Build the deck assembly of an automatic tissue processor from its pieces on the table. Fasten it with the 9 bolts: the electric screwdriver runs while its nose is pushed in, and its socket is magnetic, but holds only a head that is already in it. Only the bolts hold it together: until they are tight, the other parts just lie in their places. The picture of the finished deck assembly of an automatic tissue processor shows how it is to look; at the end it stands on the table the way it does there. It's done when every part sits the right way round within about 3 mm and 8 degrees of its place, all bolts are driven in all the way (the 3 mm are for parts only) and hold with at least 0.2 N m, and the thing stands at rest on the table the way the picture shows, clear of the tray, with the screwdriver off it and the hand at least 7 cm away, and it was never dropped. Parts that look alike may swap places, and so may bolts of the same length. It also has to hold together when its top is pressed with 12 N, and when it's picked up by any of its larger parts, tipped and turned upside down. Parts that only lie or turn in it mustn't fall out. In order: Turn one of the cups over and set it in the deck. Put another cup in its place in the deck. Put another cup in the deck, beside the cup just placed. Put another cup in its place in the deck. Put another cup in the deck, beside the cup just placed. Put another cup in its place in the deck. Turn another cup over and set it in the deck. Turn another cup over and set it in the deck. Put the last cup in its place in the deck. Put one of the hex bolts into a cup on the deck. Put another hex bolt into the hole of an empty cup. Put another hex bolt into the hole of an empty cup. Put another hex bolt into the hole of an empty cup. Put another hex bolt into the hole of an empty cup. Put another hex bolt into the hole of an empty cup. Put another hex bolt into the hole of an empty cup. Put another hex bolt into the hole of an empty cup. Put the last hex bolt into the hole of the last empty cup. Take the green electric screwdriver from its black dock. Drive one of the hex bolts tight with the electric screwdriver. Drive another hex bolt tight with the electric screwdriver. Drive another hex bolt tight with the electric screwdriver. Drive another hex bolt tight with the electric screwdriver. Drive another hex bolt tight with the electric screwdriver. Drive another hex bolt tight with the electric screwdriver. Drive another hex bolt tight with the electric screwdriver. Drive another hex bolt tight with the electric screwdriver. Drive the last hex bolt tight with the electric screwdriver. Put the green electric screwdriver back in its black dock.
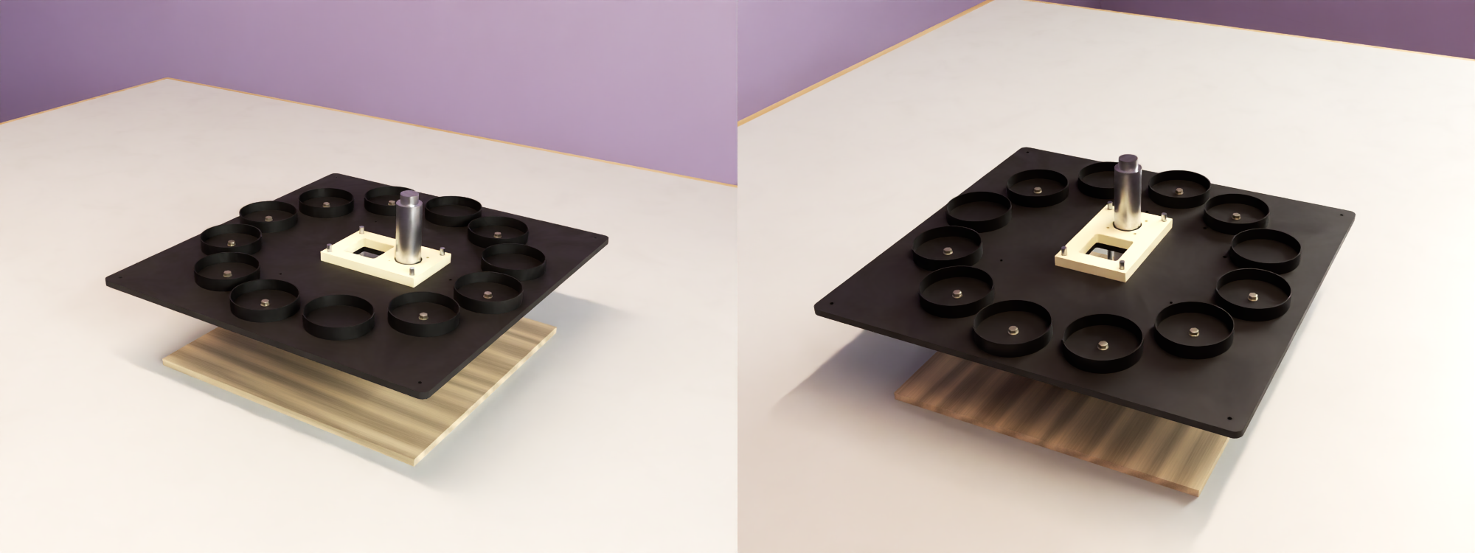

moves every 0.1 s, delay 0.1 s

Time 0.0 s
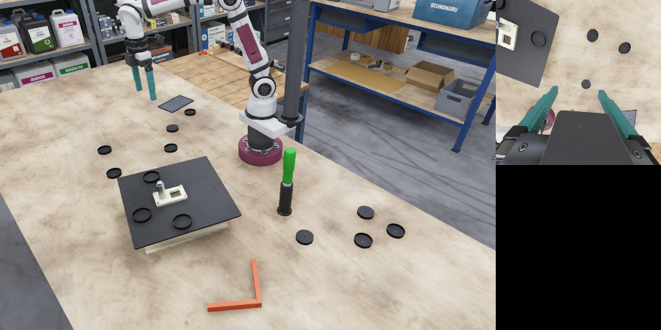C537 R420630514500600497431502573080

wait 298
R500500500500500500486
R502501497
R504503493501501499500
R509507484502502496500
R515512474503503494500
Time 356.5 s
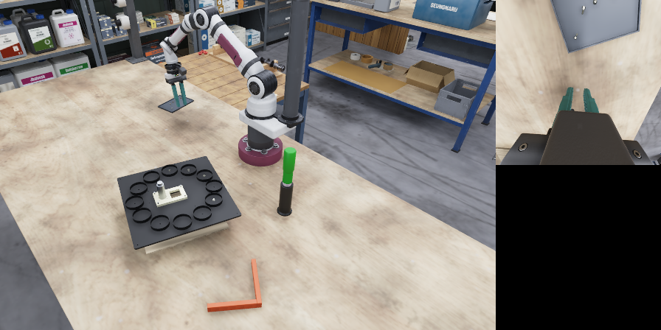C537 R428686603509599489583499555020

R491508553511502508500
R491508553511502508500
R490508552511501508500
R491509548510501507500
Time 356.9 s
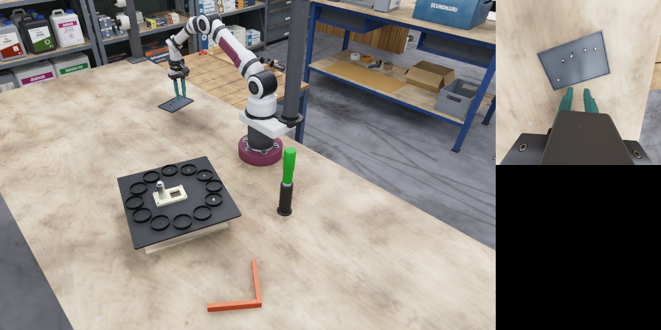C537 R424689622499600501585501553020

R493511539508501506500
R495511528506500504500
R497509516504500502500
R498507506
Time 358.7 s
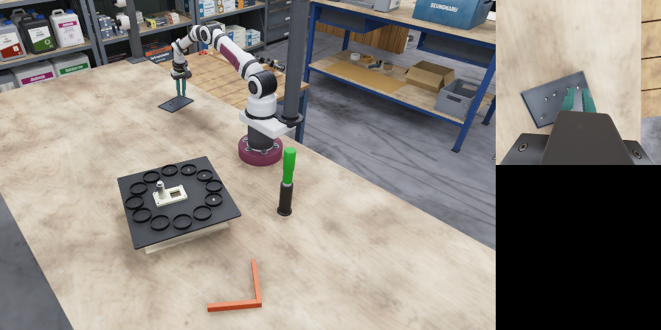C537 R421696643489598515586502551014

R500507499500504500500
R499506499500503500500
R500505500
R500504500
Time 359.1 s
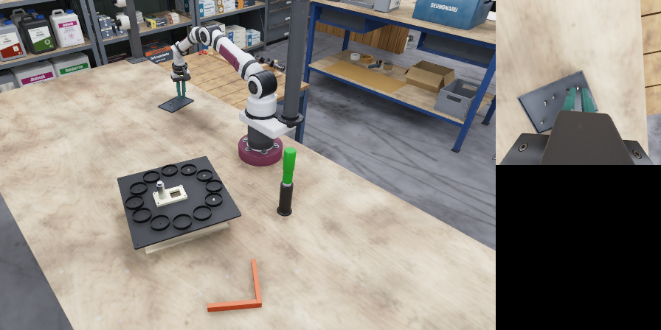C537 R420698643490598516589502546011

hold
R500501500
R500501500500500500497
R500501500500500500497
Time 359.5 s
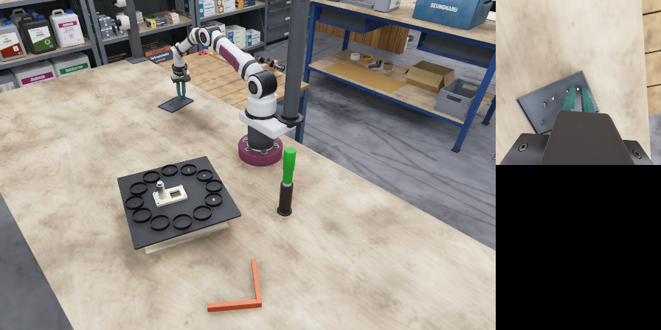C537 R420699643490598516589502546011

R500501500500500500497
R500501500500500500497
hold
hold
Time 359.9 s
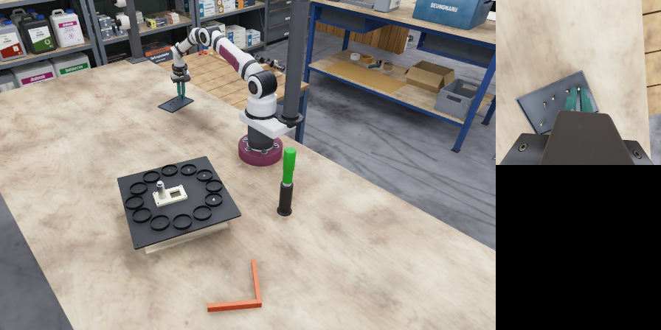C537 R420699643490598516589501546006

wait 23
R500500500
R500499500
R501495498
R502490495499499500500
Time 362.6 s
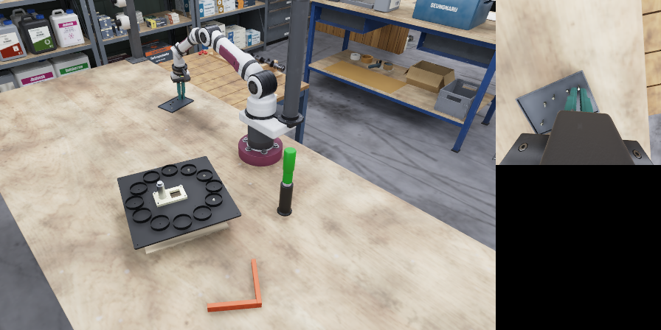C537 R421699643490598516589501546006

R504488484497498498500
R507488472495498496500
R511490460493498495500
R513492453492498494500
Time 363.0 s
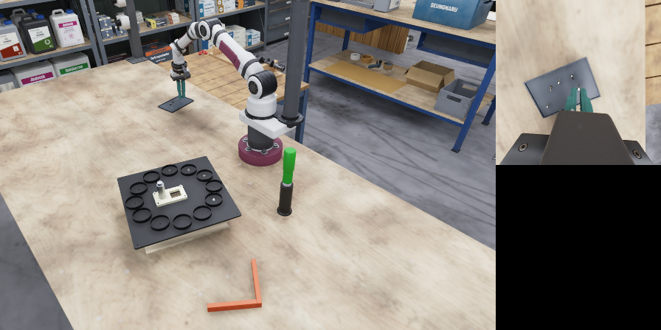C537 R423694634493599511588501548006

R514492449492497493500
R515492449491497492500
R515493449491497492500
R516493449491497493500
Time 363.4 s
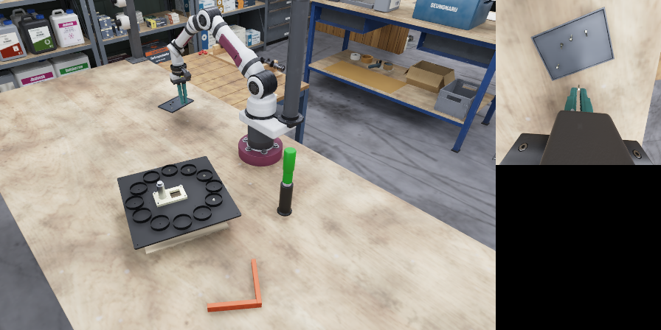C537 R429690612502600501586498552006

R516492449491497493500
R515490449490497492500
R515490449490497493500
R516491449491498493500
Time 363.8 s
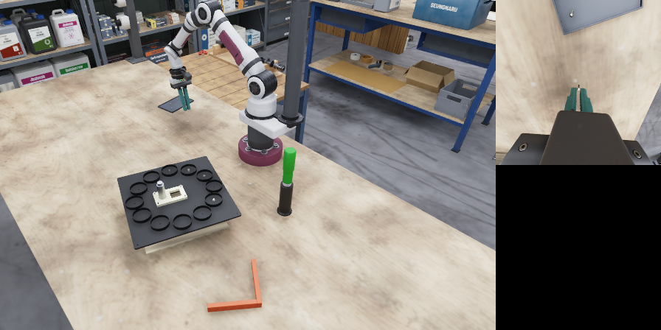C537 R436687591512599489583496556006

R515491450491497493500
R514491450491497493500
R514491449491497493500
R514491448490497492500
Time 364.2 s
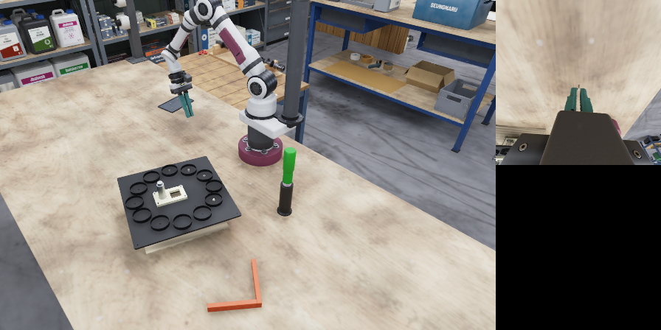C537 R442683572521596480580495559006

R515492449490497492500
R515492450491498493500
R515492449491498493500
R515492450491497493500
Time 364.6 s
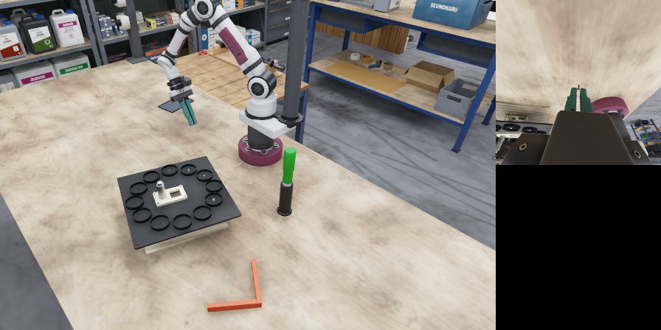C537 R449679547533589469577494564006

R515492450491497493500
R514491449490497493500
R514490448490498493500
R514490449491498494500
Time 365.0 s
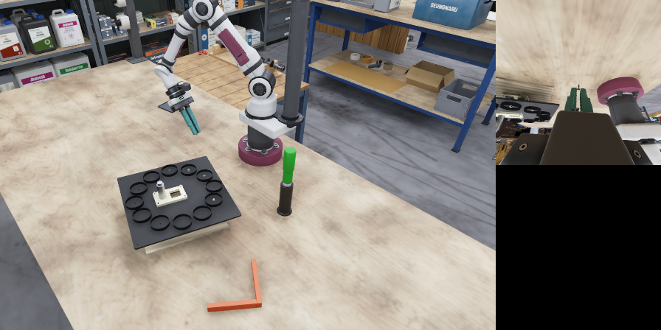C537 R456676526543581461573494568006

R514491449491498494500
R515491449491498493500
R515491450491498493500
R514491451490498493500
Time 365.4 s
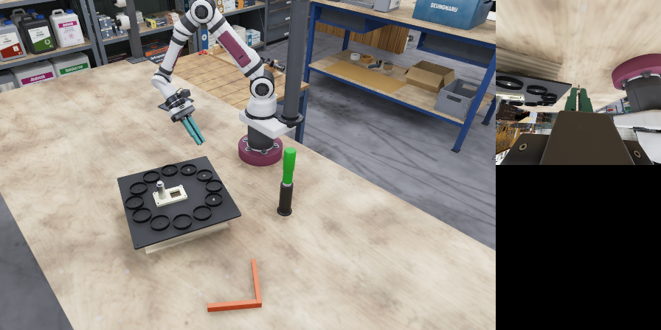C537 R462672504552572454569495572006

R514491450490498493500
R514492449491497493500
R514493448491498493500
R514494449491498494500
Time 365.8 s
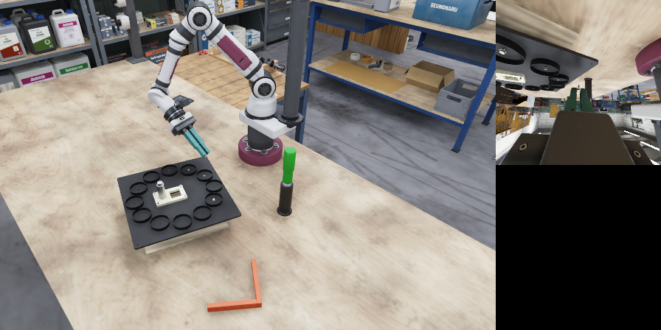C537 R468669485561562450566497575006

R513498450491498494500
R512504453491498494500
R509511463493499495500
R507516474495500496500
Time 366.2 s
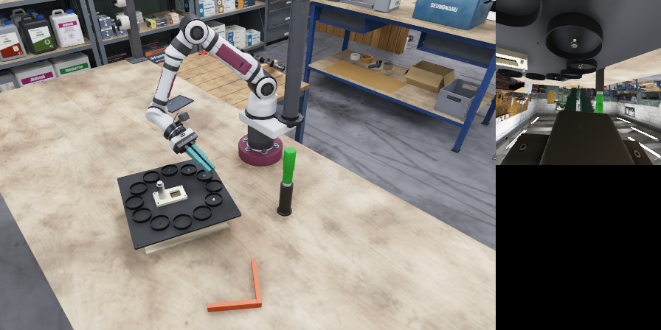C537 R474668464568550447562500579006

R504514486497501498500
R501509494
hold
R500502500
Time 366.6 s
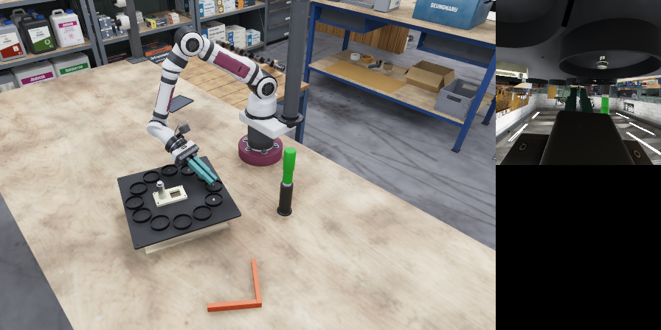C537 R476674456570545445562501579006

hold
hold
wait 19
R500500499500500499500
R500501499500500498500
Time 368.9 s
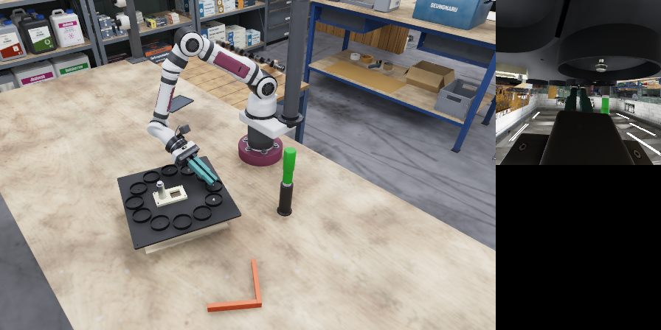C537 R476674456570545444562501578006

R501502499500500497500
hold
R500501500
hold
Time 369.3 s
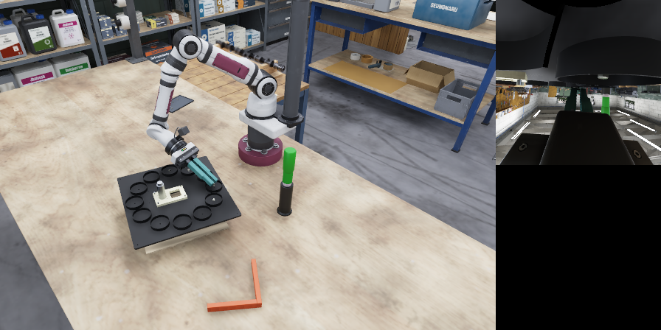C537 R476675456571543444562499578006

R500501500
hold
hold
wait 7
R500500501499500499500
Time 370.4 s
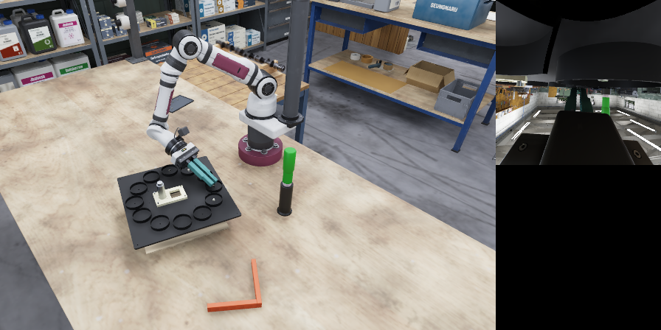C537 R476675456571543444562499578006

R500500501497500498500
R500501501497500498500
hold
R500502500
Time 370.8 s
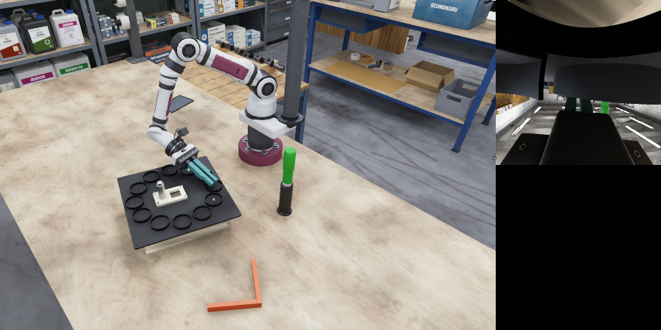C537 R476675456572539443562500579006

hold
R500501500
R500501500
R500501500500500501500
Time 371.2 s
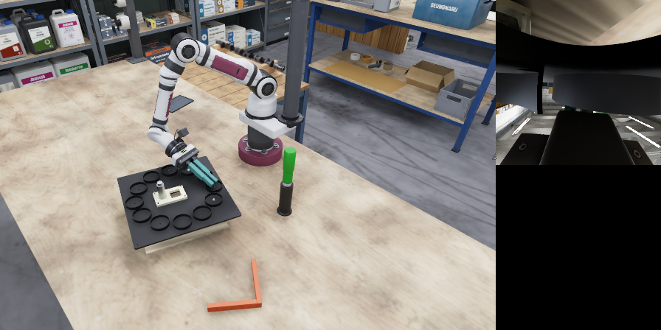C537 R476676456572539443562500578006

R501501500500500504500
R501501500500500504500
R500501500
R500502500
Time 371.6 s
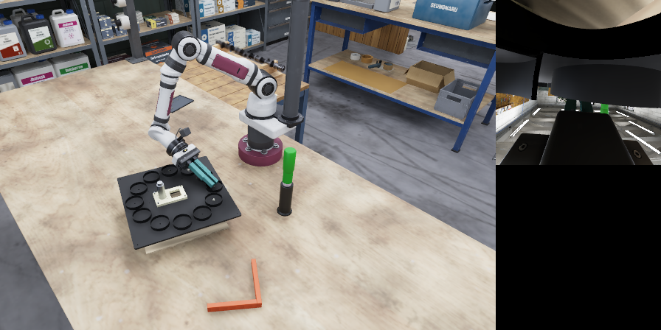C537 R477676456571542443562503578006

R500502500
hold
R500501500
hold
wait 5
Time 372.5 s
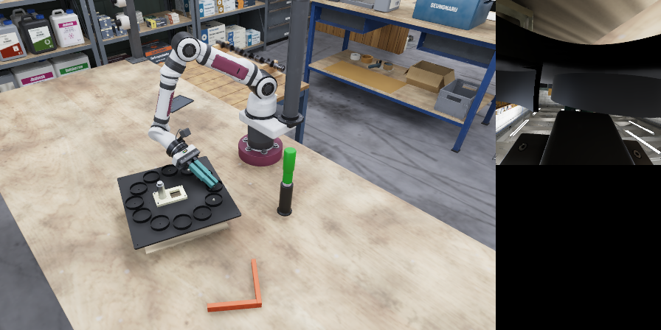C537 R476677456571542443562503578006

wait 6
R500501500500500501506
hold
R500500500
hold
hold
